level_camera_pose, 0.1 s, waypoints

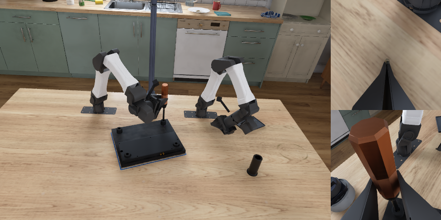R 26 653 1009, 66 36 66, 70 0 -71, 31. L 298 812 1018, -52 82 25, 79 35 51, 1. Camera 850, 3 58 81, 100 -5 0
R507663502566536566570500429031 L575703505448582525579535551001

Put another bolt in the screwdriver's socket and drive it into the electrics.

R507660502566536566571501429021 L564701502439575527570534562000
